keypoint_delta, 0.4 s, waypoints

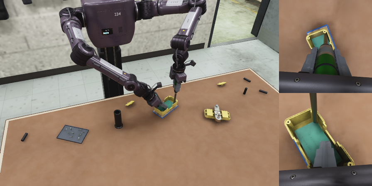R 145 936 971, 70 71 9, 25 -12 -96, 0. L 205 819 1004, -1 100 1, 30 1 -95, 30. Base. Camera 1736, -1 65 76, 100 1 0

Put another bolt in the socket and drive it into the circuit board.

R500501500500501501500501501 L499482501492500527510501471
